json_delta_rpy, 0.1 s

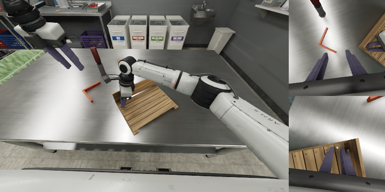R 466 141 33, -7 25 -97, 96 27 0, 21. L 514 329 255, 20 -4 -98, -17 -98 1, 56. Base. Head 2 51. Camera 146 2 506, 63 2 -78, 3 -100 0

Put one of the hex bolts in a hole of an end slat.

{}
